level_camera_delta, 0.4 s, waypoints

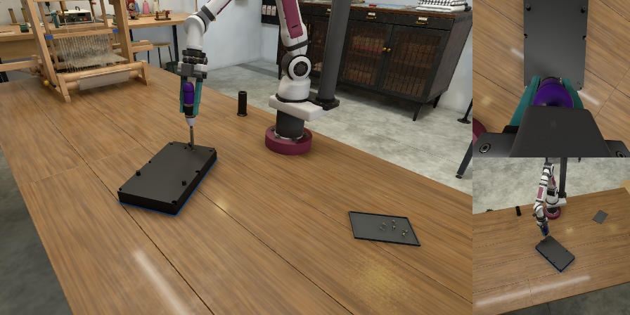R -141 355 870, -11 95 -29, -93 0 37, 34. Camera 538, 1 52 86, 100 -1 0

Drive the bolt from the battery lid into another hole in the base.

R498500501500540500490
